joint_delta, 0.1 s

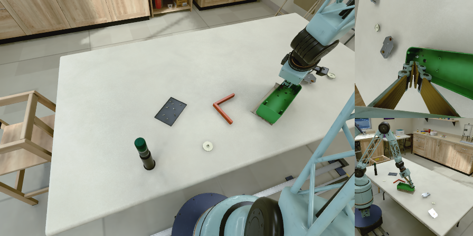R joints 19 29 136 -137 20 -110, 652 -295 91, 39 -38 -84, -62 57 -54, 1. Torso joints 7. Base. Head 2 57. Camera 50 213 664, 55 2 -84, 4 -100 0

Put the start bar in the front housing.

R500502501495502506499 B500500500
